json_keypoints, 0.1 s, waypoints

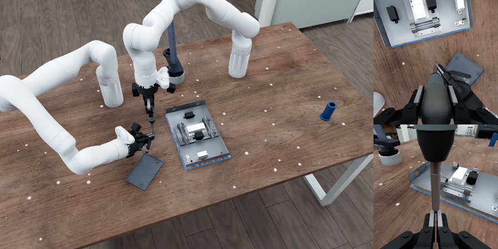R 392 -232 87, -42 79 -44, 89 47 0, 2. L 381 -210 245, 1 1 -100, 97 -24 1, 34. Camera 1131 -337 1096, -58 21 -78, 32 95 1
{"right": {"points": [442.4, -327.3, 139.6, 382.6, -237.0, 86.8, 401.9, -226.9, 86.8]}, "left": {"points": [378.7, -210.9, 365.0, 406.8, -216.8, 245.3, 354.2, -203.7, 244.6]}}

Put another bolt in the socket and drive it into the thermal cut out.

{"right": {"points": [442.3, -327.5, 139.5, 379.1, -238.8, 86.9, 405.1, -225.2, 86.9]}, "left": {"points": [379.1, -210.8, 365.6, 390.6, -212.8, 245.7, 371.1, -207.6, 245.5]}}
